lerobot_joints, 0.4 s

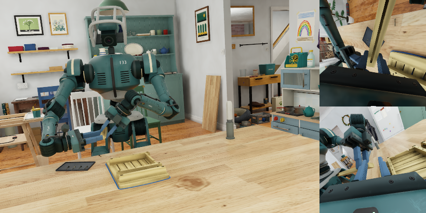R joints 56 16 -56 29 -35 99 -91, 523 -70 144, -30 95 5, 91 31 -29, 32. L joints 41 13 -41 92 67 -80 51, 471 -51 138, 2 -70 -72, -2 72 -70, 27. Torso joints 384. Base. Camera 1741 74 447, -98 11 -16, 12 99 -8
{"right_j1.pos": 55.7, "right_j2.pos": 15.8, "right_j3.pos": -56.4, "right_j4.pos": 29.3, "right_j5.pos": -34.9, "right_j6.pos": 99.1, "right_j7.pos": -90.8, "right_grip.pos": 29, "left_j1.pos": 41.2, "left_j2.pos": 13.0, "left_j3.pos": -41.5, "left_j4.pos": 91.9, "left_j5.pos": 67.1, "left_j6.pos": -79.9, "left_j7.pos": 50.8, "left_grip.pos": 24, "t1.pos": 384.2, "forward.pos": 0.0, "left.pos": 0.0, "turn_left.pos": 0.0}

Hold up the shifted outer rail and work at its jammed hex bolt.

{"right_j1.pos": 55.6, "right_j2.pos": 15.9, "right_j3.pos": -56.3, "right_j4.pos": 29.8, "right_j5.pos": -35.0, "right_j6.pos": 97.6, "right_j7.pos": -90.8, "right_grip.pos": 27, "left_j1.pos": 40.9, "left_j2.pos": 12.9, "left_j3.pos": -41.7, "left_j4.pos": 92.6, "left_j5.pos": 67.9, "left_j6.pos": -80.1, "left_j7.pos": 50.2, "left_grip.pos": 0, "t1.pos": 384.2, "forward.pos": 0.0, "left.pos": 0.0, "turn_left.pos": 0.0}
